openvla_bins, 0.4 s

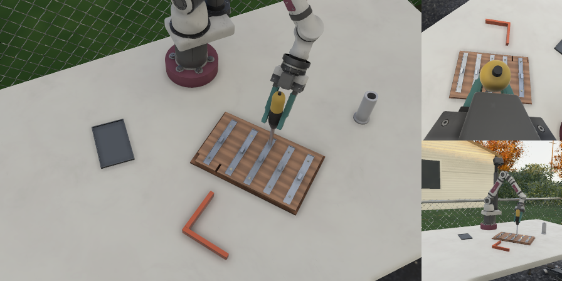R 160 -49 1148, -30 88 36, -87 -41 28, 32. Camera 1071, 0 -56 -83

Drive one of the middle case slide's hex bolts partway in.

121 140 123 153 140 120 0
